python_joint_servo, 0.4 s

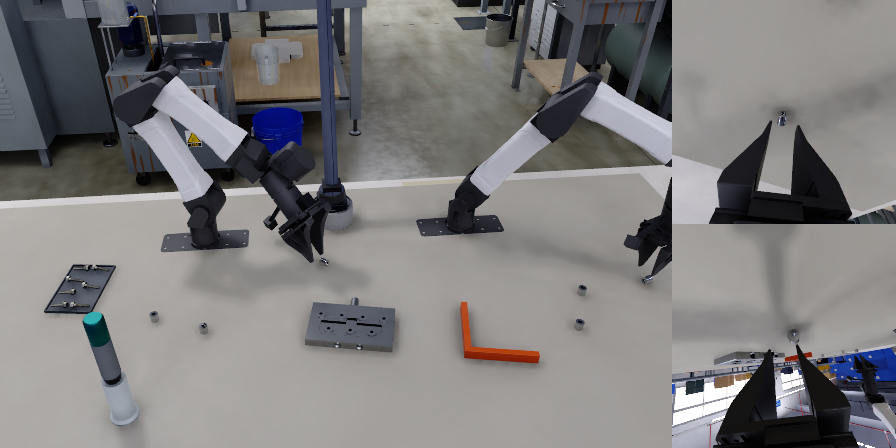R joints 74 -26 156 6 109 17, 176 -53 33, 50 55 -67, -75 66 -1, 31. L joints -56 34 77 65 95 52, 301 628 45, -3 10 -99, -95 -32 0, 31. Camera 1211 -80 847, -81 6 -58, 8 100 -1
right.servo_j([1.288, -0.455, 2.715, 0.100, 1.901, 0.304])
right.gripper.move(0.031)
left.servo_j([-0.986, 0.590, 1.345, 1.140, 1.657, 0.909])
left.gripper.move(0.031)

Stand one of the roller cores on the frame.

right.servo_j([1.288, -0.452, 2.724, 0.066, 1.905, 0.304])
